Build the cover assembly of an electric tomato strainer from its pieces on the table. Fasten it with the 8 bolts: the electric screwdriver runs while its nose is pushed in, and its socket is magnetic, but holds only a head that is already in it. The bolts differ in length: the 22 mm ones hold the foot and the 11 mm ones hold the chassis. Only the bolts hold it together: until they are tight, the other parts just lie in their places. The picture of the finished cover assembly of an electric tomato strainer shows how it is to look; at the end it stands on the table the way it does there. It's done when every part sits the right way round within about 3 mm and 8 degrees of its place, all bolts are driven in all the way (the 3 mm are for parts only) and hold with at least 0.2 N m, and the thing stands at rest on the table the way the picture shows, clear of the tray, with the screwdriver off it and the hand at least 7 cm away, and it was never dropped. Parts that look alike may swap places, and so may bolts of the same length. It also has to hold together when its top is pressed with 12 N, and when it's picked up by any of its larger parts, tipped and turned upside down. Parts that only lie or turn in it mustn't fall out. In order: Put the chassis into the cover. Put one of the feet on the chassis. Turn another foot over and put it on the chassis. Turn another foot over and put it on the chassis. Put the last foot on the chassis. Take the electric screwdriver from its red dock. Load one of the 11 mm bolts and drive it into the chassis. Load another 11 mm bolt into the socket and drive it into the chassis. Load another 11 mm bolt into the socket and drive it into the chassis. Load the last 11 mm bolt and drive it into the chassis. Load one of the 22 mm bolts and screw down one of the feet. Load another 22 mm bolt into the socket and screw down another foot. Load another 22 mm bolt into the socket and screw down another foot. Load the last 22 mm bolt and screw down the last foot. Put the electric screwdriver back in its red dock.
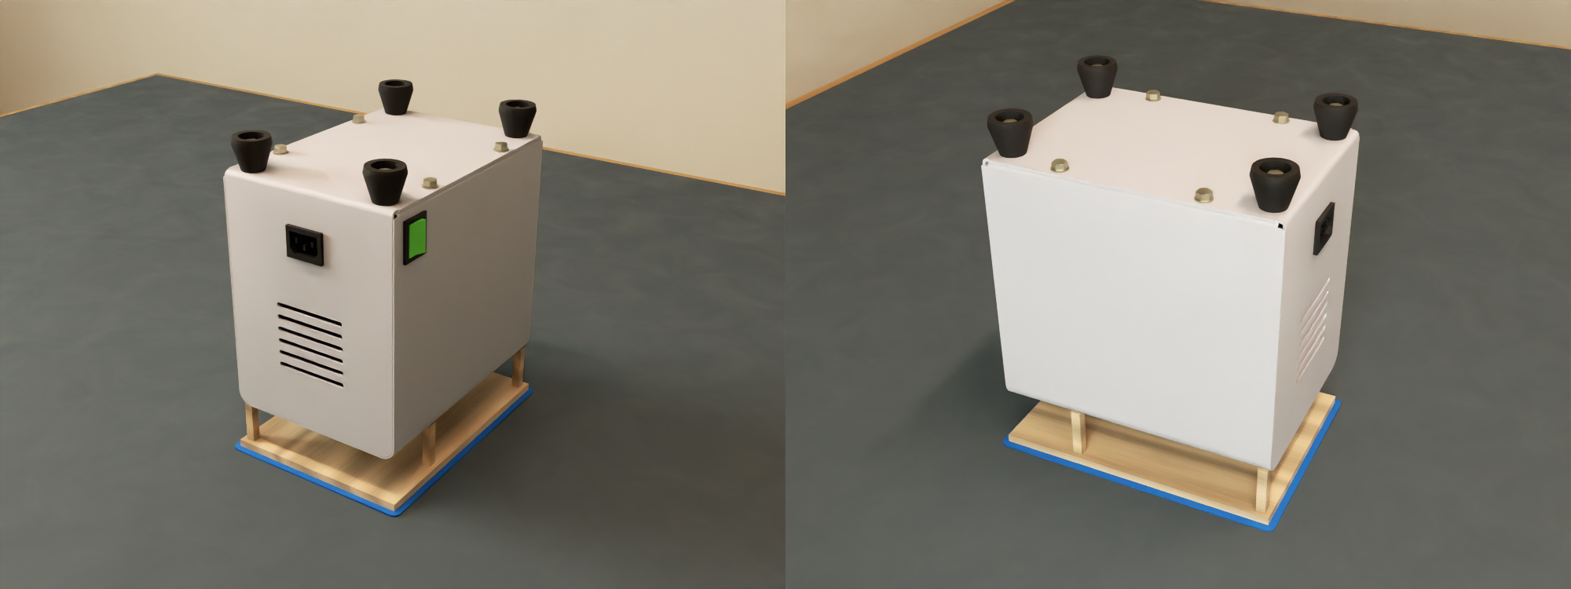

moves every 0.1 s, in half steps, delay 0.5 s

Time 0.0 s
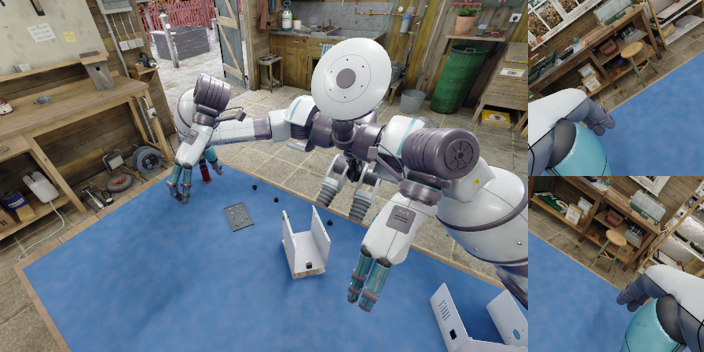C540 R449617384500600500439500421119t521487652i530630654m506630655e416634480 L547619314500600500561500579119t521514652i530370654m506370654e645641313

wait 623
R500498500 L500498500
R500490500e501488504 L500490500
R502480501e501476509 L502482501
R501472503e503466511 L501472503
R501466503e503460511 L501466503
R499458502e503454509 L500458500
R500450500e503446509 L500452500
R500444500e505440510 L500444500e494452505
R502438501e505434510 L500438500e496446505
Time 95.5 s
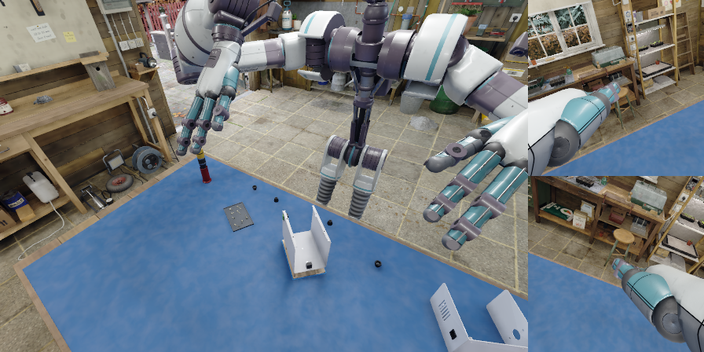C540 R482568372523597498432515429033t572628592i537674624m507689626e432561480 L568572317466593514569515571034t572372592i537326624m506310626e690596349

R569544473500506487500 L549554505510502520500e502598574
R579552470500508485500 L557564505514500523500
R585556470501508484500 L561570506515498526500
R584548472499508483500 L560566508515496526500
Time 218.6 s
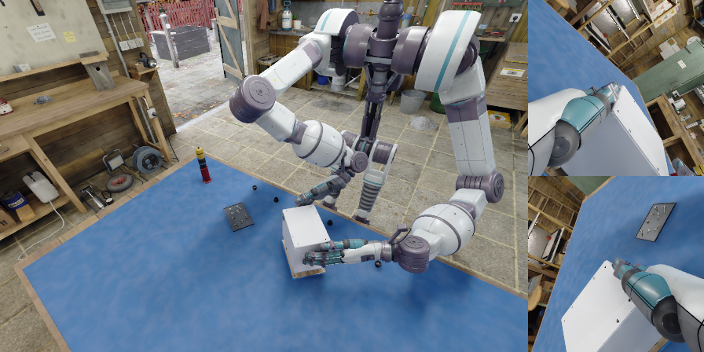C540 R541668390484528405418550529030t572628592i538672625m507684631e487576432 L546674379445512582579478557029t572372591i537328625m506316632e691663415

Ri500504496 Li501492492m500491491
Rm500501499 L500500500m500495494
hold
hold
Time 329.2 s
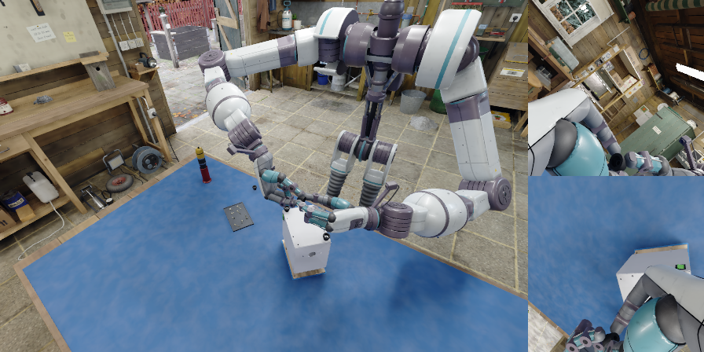C540 R517627376579502438489599488002t522542653i524574654m509556578e446576520 L522628371420500560559517579009t521463653i523421655m509446592e684659402

Lt501489497i502511497m500500496
Lm500500496
Lm500500496
Lm500500496
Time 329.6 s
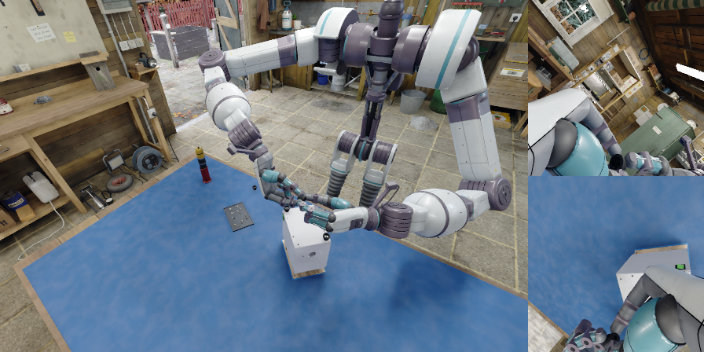C540 R517627376579502438489599488002t522542653i524574654m509556578e446576520 L522628371420500560559517579008t521463653i524423655m509446591e684659402

Lm500500496
Lm500500496
Rt502510497
Lm500499498
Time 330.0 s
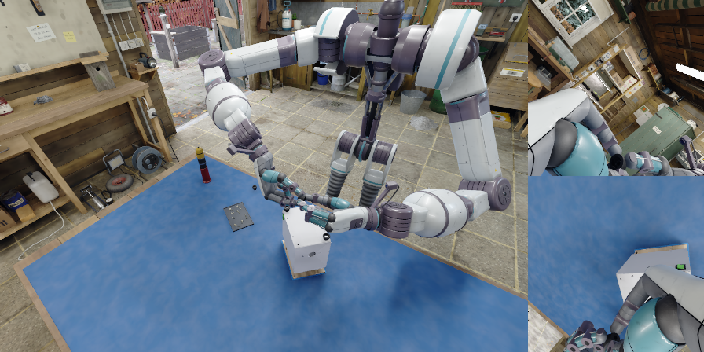C540 R517627376579501438489599488002t522542653i524574654m509556578e446576520 L522628371420500560559517579007t521462653i524424655m509446586e684659402

Lm500499498
Lm500498498
hold
Lt502489497
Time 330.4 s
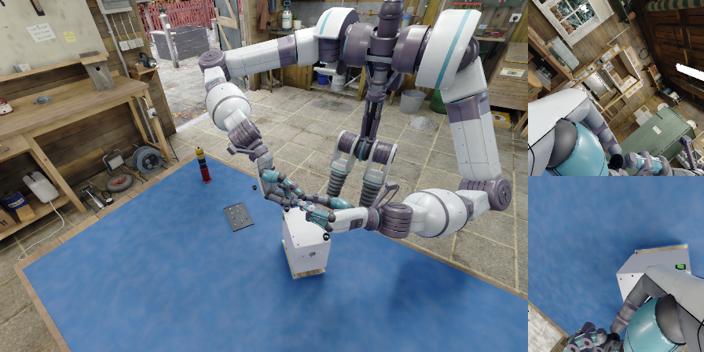C540 R517627376579501438489599488002t522542653i524574654m509556578e446576520 L522628371420500560559517579006t521462653i524424655m509446581e684659402

hold
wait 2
Rt503510497
hold
Lt502490498
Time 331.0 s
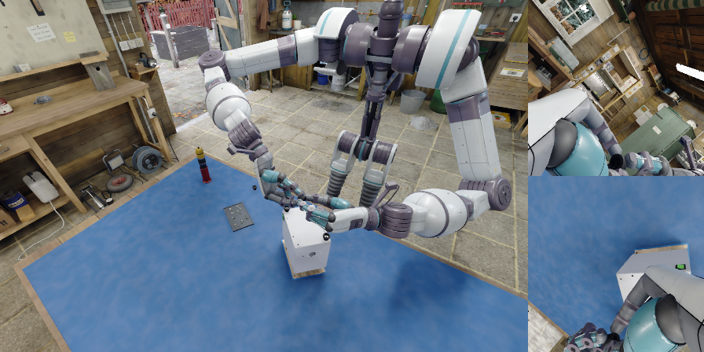C540 R517627376579501438489599488002t522542653i524574654m509556578e446576520 L522628371420500560560517579007t521462652i524424655m509444578e684659402

hold
hold
hold
Rt502510497
hold
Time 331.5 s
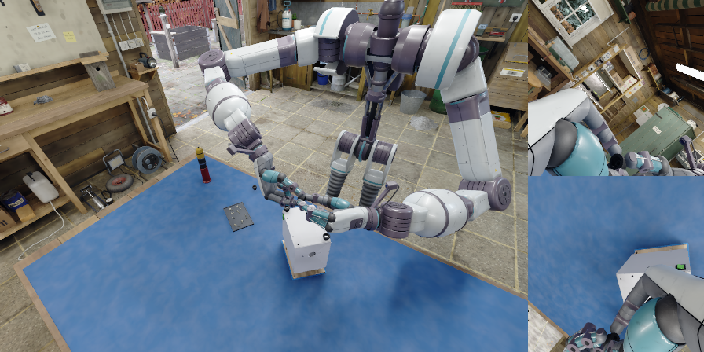C540 R517627376579501438489599488002t522542653i524574654m509556578e446576520 L522628371420500560559517579007t521462652i524424655m509444578e684659402

hold
hold
hold
hold
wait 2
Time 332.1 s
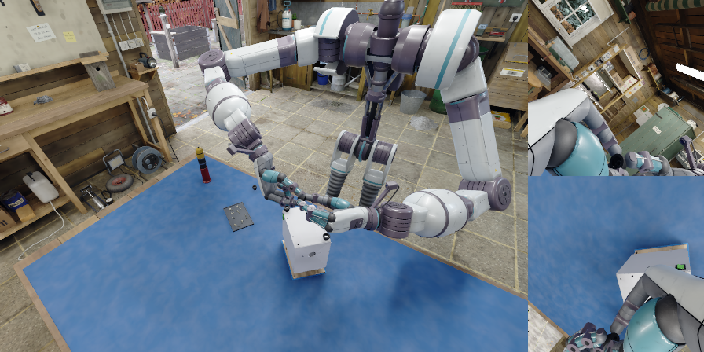C540 R517627376579501438489599488002t522542653i524574654m509556578e446576520 L522628371420500560559517579007t522462653i524424655m509444578e684659402

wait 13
Rt501505499i501495499
Rt500499500i500501500
hold
Rt500499500
Ri500501500
Rt501499500i500502500 Li501510497
Rt500494500i499505500m500500502
Rt500489500i499508500m500499506
Rt500491500i499507500m500499505 Lt502489497
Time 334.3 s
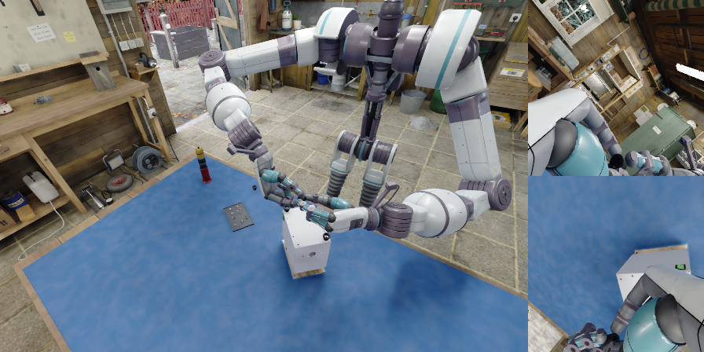C540 R517627376579501438489599488005t522540653i524576655m509556578e446576520 L522628371420500560560517579007t522462653i524424655m509444578e684659402

Rt499495500m500499508
Rm500501505 Lt501489497
Ri500501500m500501505
R488500511m500500503e499492510 L513500493498502499500
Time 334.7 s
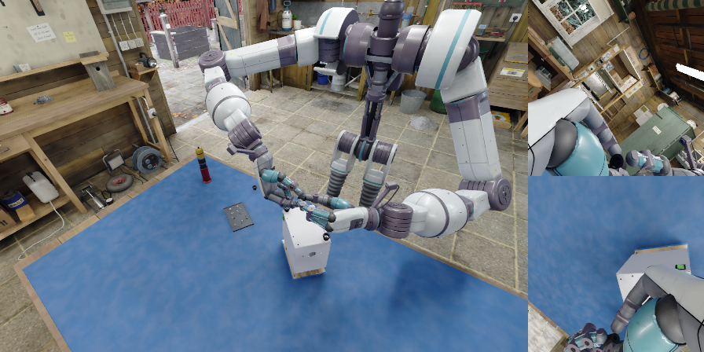C540 R517627376579501438489599488010t522537653i523579654m509556579e446576520 L522628371420500560560517579008t522462653i524424655m509444578e684659402

R467502525m500500503 L530502484497502497500
R452510546505500506500t500501500 L535504488490502491500
R450522566510498514500m500500502 L526506504483506482500
R456532574516498522500m500500502 L514506517476508476500
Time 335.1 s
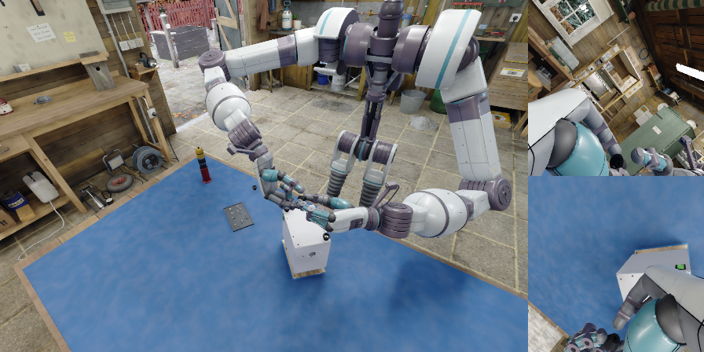C540 R517627376579501438489599488020t521530653i523585655m509555588e446576520 L522628371420500560560517579007t522462653i524424655m509444578e684659402

R465544577521500527500 L509510519474508475500
R476550576523500528500m500500501 L504512520476508476500
R479550575524498531500e502472532 L503512524476508476500
R480548576524498531500 L502510526474508475500
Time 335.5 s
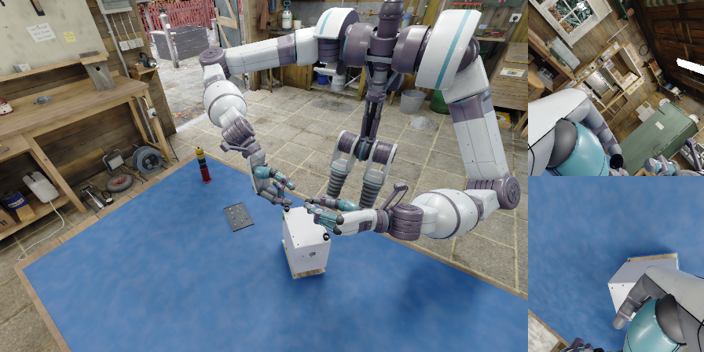C540 R510629383578505438486599490019t521530653i523585655m509555591e446575527 L528629369421507561562518577007t522462653i524424655m509444578e688656401

R480546576524500531500 L505510525475508473500e499464462
R480552578524500531500 L504514526475508473500
R480550576524498531500 L500510525474508475500
R481548574524498531500 L500510527474508475500
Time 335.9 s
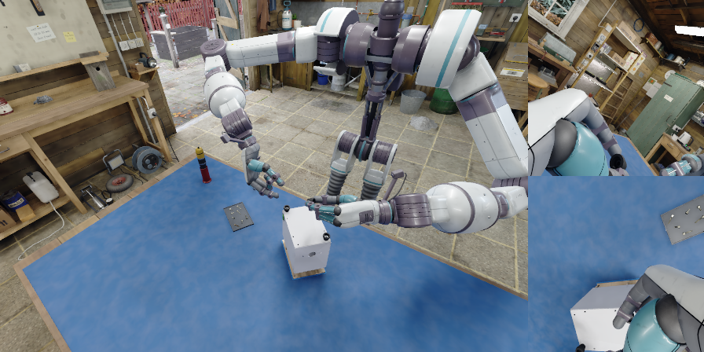C540 R502639400575529441467594504019t521531653i523585655m509555592e446570538 L530632374429532562569519570007t522462653i524424655m509444578e695643387

R480550571524500531500e500494506 L501512530475508473500
R479550573524500531500 L500512527475508473500
R477546573524500531500 L499514529475508473500
R479546575524500531500 L499514529474508475500
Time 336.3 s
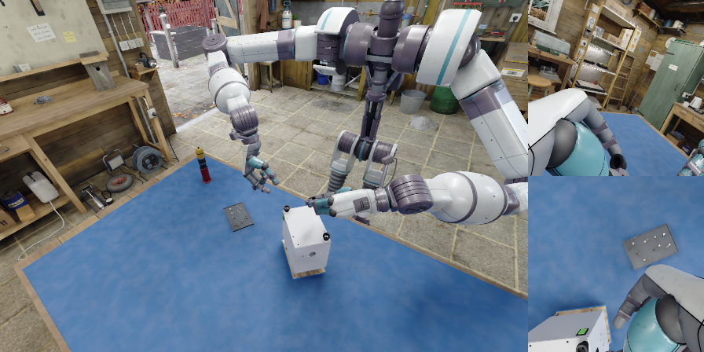C540 R497652419565557449445581521019t521531653i523585655m509555592e447566546 L531636380442558557577518561007t522462653i524424655m509444578e694636379

R483548574524498531500 L499512529474508475500
R483550574524498531500e499508489 L500512527475508473500
R479550573524500531500 L500514527475508473500
R477552573524500531500 L500514527475510473500
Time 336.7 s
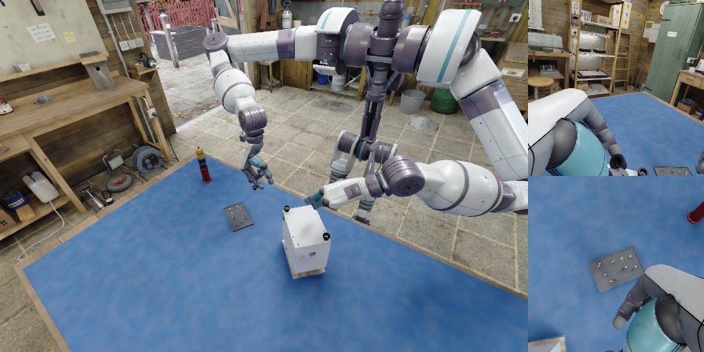C540 R491663435550577460430563533019t521531653i523585655m509555592e448566549 L532640386457577547583513554007t522462653i524424655m509444578e688634374

R480554576524500531500 L499518529477510474500
R480552576524500531500 L499516529476508476500
R480554576524500531500e496526472 L499518529474508475500
R482558570521500527500 L501524530475508473500
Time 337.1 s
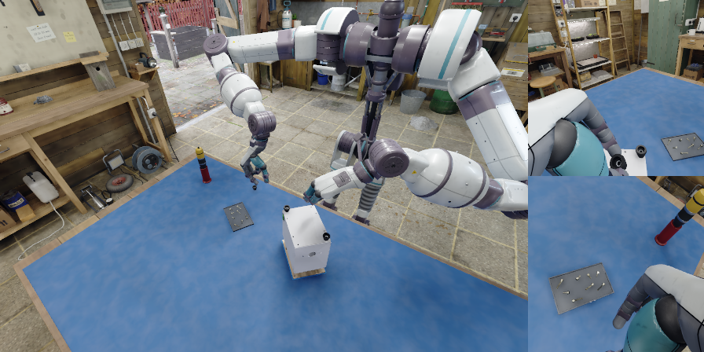C540 R486673451532591474418540541019t521531653i523585655m509555592e448568549 L533644391475591532588507547007t522462653i524424655m509444578e678633369

R486562557518500524500 L501532530478506476500
R490560539514500517500 L500538521485504483500
R497552518 L501540511492504491500
R500532506503500503500 L501528503
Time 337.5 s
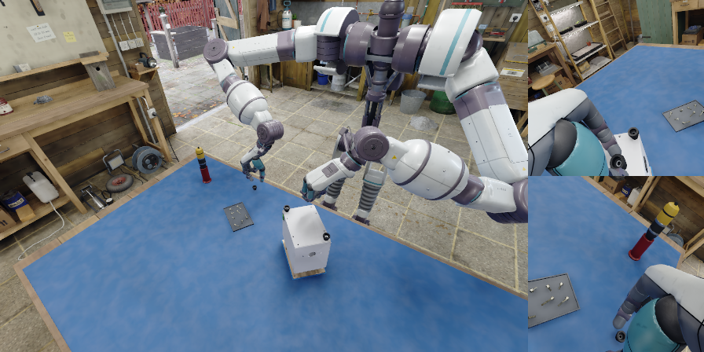C540 R481685469512599491412515546019t521531653i523585655m509555592e448573545 L534648397494599516591499541007t522462653i524424655m509444578e665632365

R504512501 L502514501
hold
hold
hold
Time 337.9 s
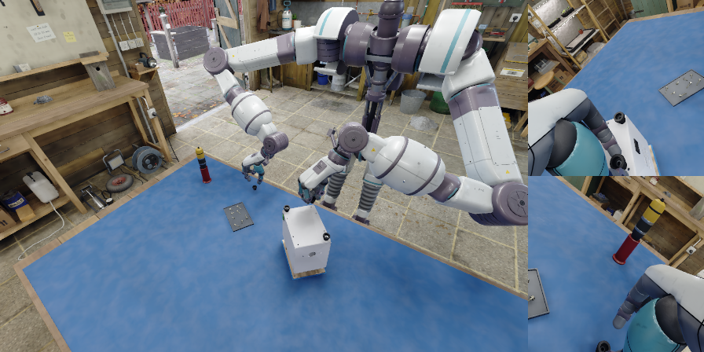C540 R478696477500600500411500546019t521531653i523585655m509555592e448579541 L534655401507600505592492539007t522462653i524424655m509444578e657633365

R498502499
hold
hold
hold
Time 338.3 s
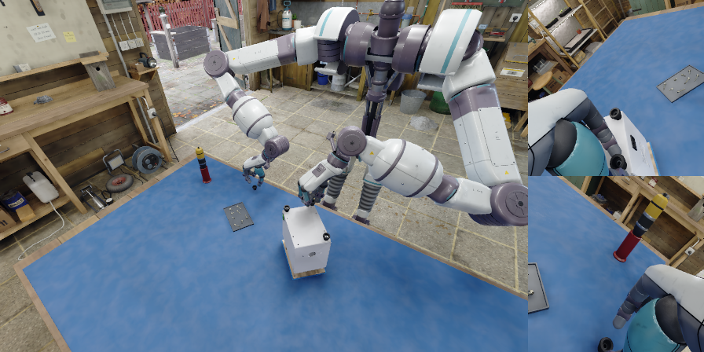C540 R479699478499600500411499546019t521531653i523585655m509555592e448581538 L535658401507600504592492538007t522462653i524424655m509444578e657635366

hold
hold
hold
hold
hold
